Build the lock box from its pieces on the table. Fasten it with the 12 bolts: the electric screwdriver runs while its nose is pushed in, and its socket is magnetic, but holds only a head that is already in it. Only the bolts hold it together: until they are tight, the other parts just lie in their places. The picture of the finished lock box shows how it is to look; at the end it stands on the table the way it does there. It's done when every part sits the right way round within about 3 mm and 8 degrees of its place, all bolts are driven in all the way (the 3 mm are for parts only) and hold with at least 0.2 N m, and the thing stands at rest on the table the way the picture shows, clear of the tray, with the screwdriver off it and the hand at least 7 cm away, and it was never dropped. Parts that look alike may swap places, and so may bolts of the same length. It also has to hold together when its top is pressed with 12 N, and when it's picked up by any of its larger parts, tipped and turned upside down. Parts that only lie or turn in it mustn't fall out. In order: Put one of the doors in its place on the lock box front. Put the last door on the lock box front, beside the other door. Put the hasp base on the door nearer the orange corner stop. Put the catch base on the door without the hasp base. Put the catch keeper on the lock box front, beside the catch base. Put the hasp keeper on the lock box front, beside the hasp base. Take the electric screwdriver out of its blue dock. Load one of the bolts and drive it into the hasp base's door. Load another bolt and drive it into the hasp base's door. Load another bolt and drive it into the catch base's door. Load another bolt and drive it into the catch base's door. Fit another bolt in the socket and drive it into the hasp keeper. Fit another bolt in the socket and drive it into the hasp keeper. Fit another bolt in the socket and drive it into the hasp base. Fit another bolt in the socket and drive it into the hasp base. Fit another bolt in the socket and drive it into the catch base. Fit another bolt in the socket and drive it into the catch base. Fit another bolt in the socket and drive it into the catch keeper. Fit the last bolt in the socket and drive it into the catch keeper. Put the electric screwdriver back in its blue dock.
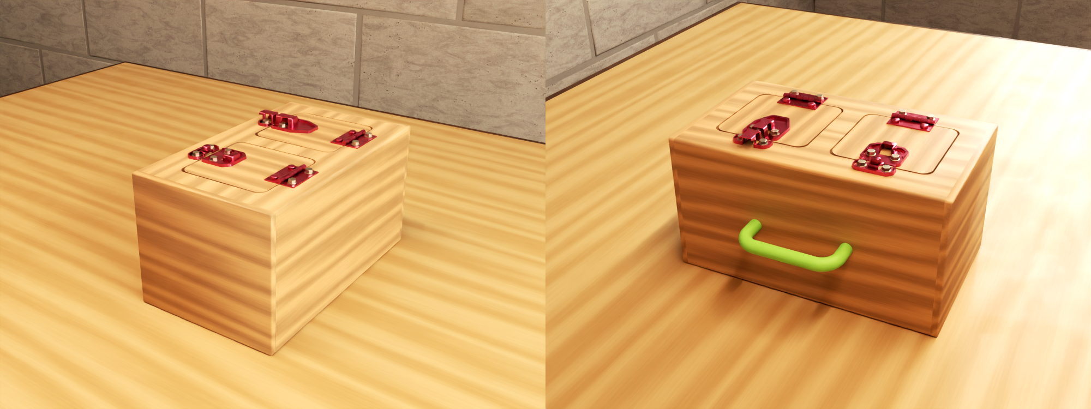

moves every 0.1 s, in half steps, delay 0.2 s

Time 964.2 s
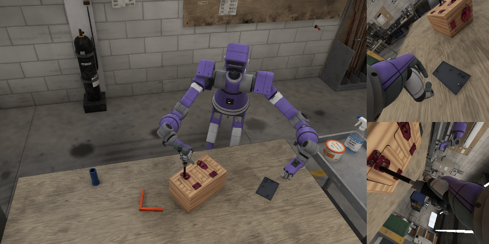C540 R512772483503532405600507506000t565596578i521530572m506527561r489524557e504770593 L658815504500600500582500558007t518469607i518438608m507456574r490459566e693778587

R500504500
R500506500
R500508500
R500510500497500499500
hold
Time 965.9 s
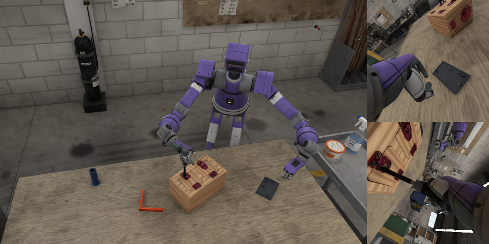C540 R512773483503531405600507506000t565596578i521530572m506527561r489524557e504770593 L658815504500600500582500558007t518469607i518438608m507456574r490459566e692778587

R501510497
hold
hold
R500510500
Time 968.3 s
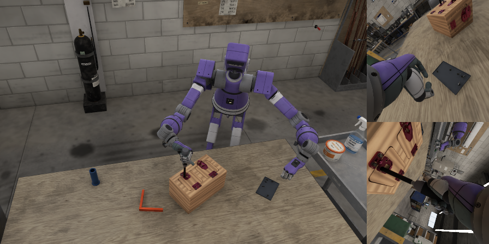C540 R512774483503531405600507506000t565596578i521530572m506527561r489524557e508772592 L658815504500600500582500558007t518469607i518438608m507456574r490459566e692778587

hold
hold
hold
hold
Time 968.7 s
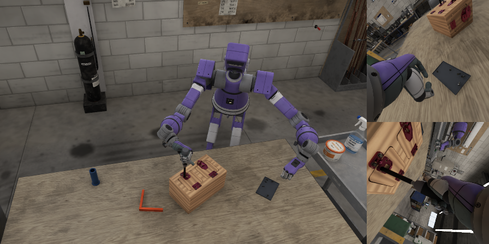C540 R512774483503531405600507506000t565596578i521530572m506527561r489524557e508772592 L658815504500600500582500558007t518469607i518438608m507456574r490459566e692778587

hold
hold
hold
hold
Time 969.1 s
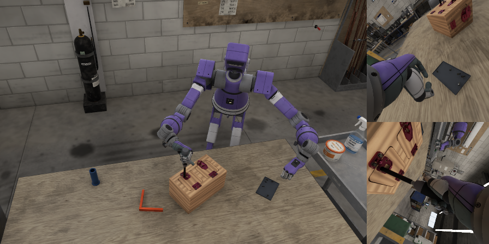C540 R512774483503531405600507506000t565596578i521530572m506527561r489524557e508772592 L658815504500600500582500558007t518469607i518438608m507456574r490459566e692778587

hold
hold
hold
hold
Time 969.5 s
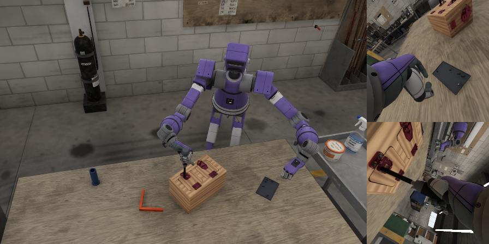C540 R512774483503531405600507506000t565596578i521530572m506527561r489524557e508772592 L658815504500600500582500558007t518469607i518438608m507456574r490459566e692778587

hold
hold
hold
hold
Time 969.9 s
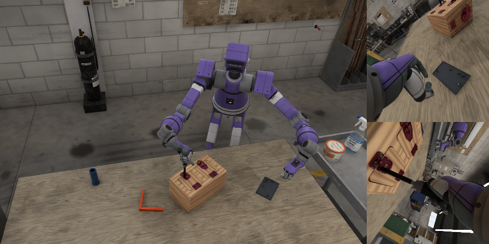C540 R512774483503531405600507506000t565596578i521530572m506527561r489524557e508772592 L658815504500600500582500558007t518469607i518438608m507456574r490459566e692778587

hold
hold
hold
hold
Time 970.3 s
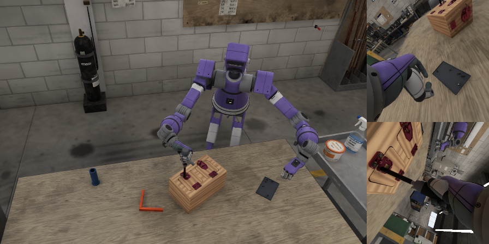C540 R512774483503531405600507506000t565596578i521530572m506527561r489524557e508772592 L658815504500600500582500558007t518469607i518438608m507456574r490459566e692778587

hold
hold
hold
hold
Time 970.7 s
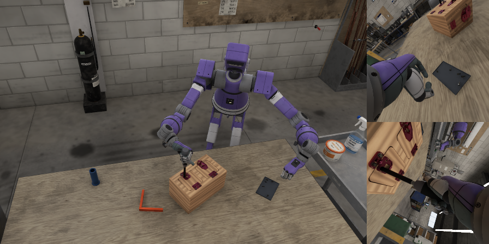C540 R512774483503531405600507506000t565596578i521530572m506527561r489524557e508772592 L658815504500600500582500558007t518469607i518438608m507456574r490459566e692778587

hold
hold
hold
hold
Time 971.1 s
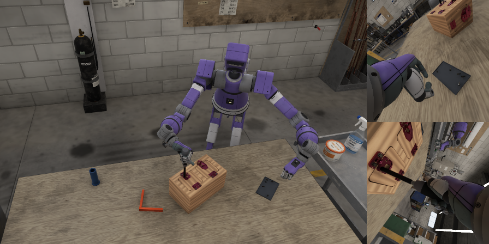C540 R512774483503531405600507506000t565596578i521530572m506527561r489524557e508772592 L658815504500600500582500558007t518469607i518438608m507456574r490459566e692778587

hold
hold
hold
hold
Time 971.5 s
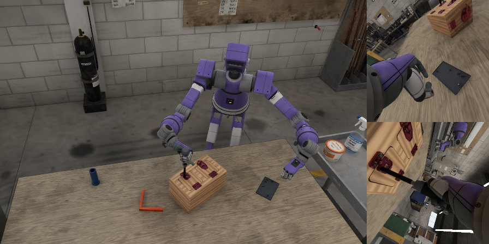C540 R512774483503531405600507506000t565596578i521530572m506527561r489524557e508772592 L658815504500600500582500558007t518469607i518438608m507456574r490459566e692778587

hold
hold
hold
hold
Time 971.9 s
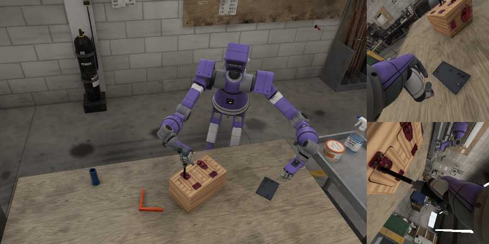C540 R512774483503531405600507506000t565596578i521530572m506527561r489524557e508772592 L658815504500600500582500558007t518469607i518438608m507456574r490459566e692778587

hold
hold
hold
hold
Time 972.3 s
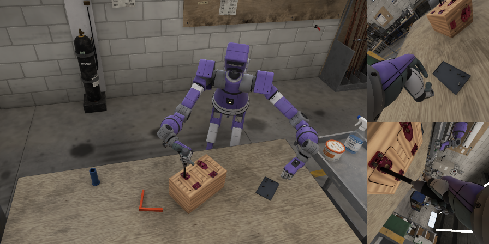C540 R512774483503531405600507506000t565596578i521530572m506527561r489524557e508772592 L658815504500600500582500558007t518469607i518438608m507456574r490459566e692778587

hold
hold
hold
hold
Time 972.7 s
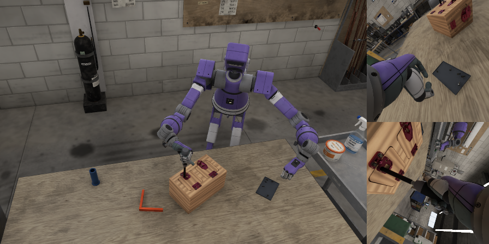C540 R512774483503531405600507506000t565596578i521530572m506527561r489524557e508772592 L658815504500600500582500558007t518469607i518438608m507456574r490459566e692778587

hold
hold
hold
hold
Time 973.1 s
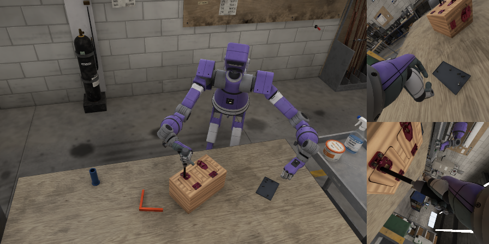C540 R512774483503531405600507506000t565596578i521530572m506527561r489524557e508772592 L658815504500600500582500558007t518469607i518438608m507456574r490459566e692778587

hold
hold
hold
R500504500i500500495m499503498r500503495
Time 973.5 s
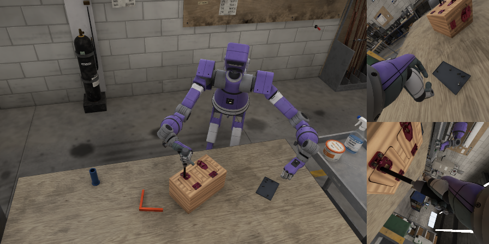C540 R512774483503531405600507506000t565596578i521530572m506527561r489524557e508772592 L658815504500600500582500558007t518469607i518438608m507456574r490459566e692778587

R500500500i500499495
R500494500500500500500i500499496
R500484500m499502498r500502496
R501472502
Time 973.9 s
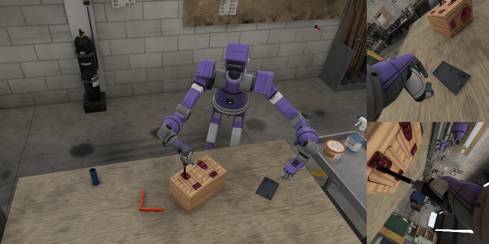C540 R512773483503532405600507506000t565596578i521530573m506527561r489524557e508772592 L658815504500600500582500558007t518469607i518438608m507456574r490459566e692778587

R500460504
R501468502i501500496
R500478500
R502488499
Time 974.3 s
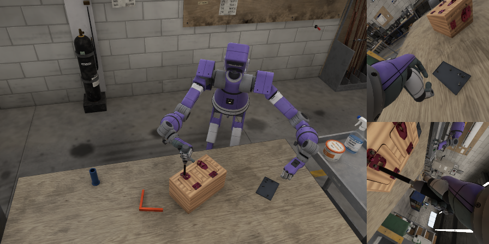C540 R512767483503531405600507506000t565596578i521530573m506527562r489524558e507770591 L658815504500600500582500558007t518469607i518438608m507456574r490459566e692778587

Ri500500496
hold
R500498500502500499500
hold
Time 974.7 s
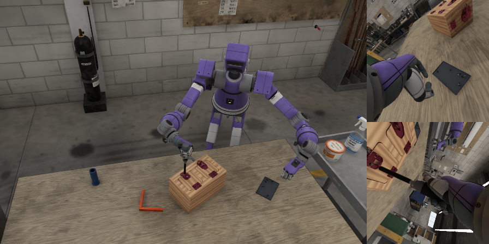C540 R512766483503531405600507506000t565596578i521530573m506527562r489524558e507769591 L658815504500600500582500558007t518469607i518438608m507456574r490459566e692778587

hold
R501500502
Rm500502498
hold
hold
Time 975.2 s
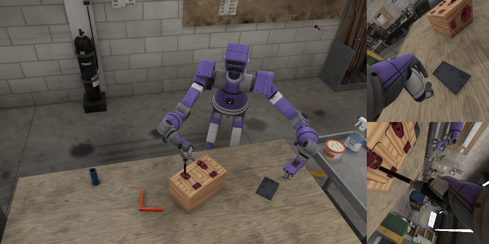C540 R512766483503531405600506506000t565596578i521530573m506527562r489524558e507769591 L658815504500600500582500558007t518469607i518438608m507456574r490459566e692778587

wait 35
Le512480501
Le522462501
Le524456500
Le520460500
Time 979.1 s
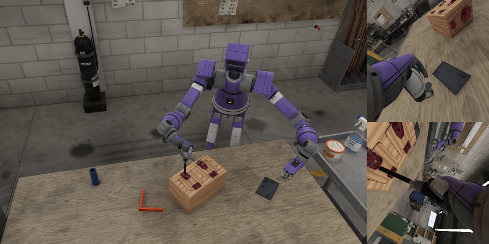C540 R512765483503531405600506506000t565596578i521530573m506527562r489524558e507769591 L658815504500600500582500558007t518469607i518438608m507456574r490459566e695774587

L500498500e515460500
Le513462499
Le512466497
Le510468498
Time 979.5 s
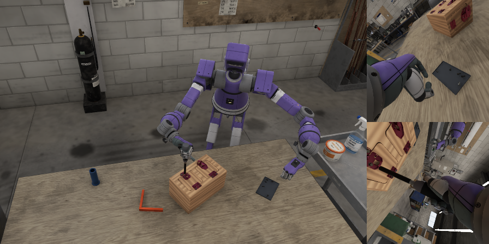C540 R512765483503531405600506506000t565596578i521530573m506527562r489524558e507769591 L658815504500600500582500558007t518469607i518438608m507456574r490459566e698765587

Le507470497
Le505470496
Le503472496
Le503474496
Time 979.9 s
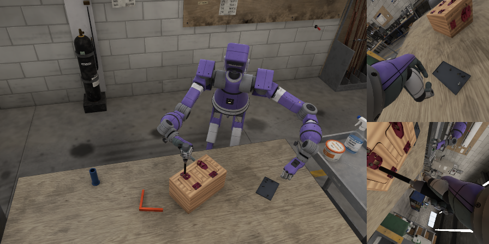C540 R512765483503531405600506506000t565596578i521530573m506527562r489524558e507769591 L658815504500600500582500558007t518469607i518438608m507456574r490459566e700758586

Le503476496
hold
hold
hold
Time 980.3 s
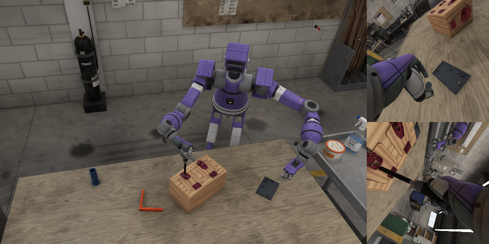C540 R512766483503531405600506506000t565596578i521530573m506527562r489524558e507769591 L659815504500600500582500558007t518469607i518438608m507456574r490459566e700754585

hold
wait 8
R500496500 L500502500500496500500
R501490502 L500502500500490500500
R506486513500504500500 L498504501501484502500
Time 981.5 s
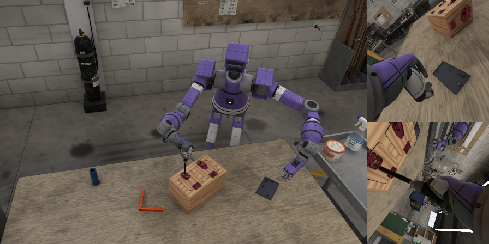C540 R512765483503531405600506506000t565596578i521530573m506527562r489524558e507769591 L658815504500600500581500559007t518469607i518438608m507456574r490459566e700754585

R510482526500508500500 L496506500501478502500
R517480541502512499500 L495508498503470501500
R524478555502514499500 L495508498504466503500
R532482573503520501500 L493510499502464504500
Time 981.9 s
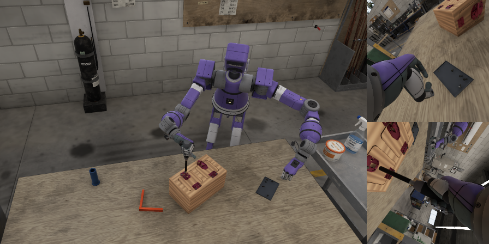C540 R514762488498531405600506500000t565596578i521530573m506527562r489524558e506775595 L658817504499600501570500571007t518469607i518438608m507456574r490459566e701754587

R538482586501524502500 L493510499501464502500
R541482589500524500500 L493510499501462502500
R541482589502524499500 L495510498502462504500
R538484586502524499500e508536532 L495510498500462504500
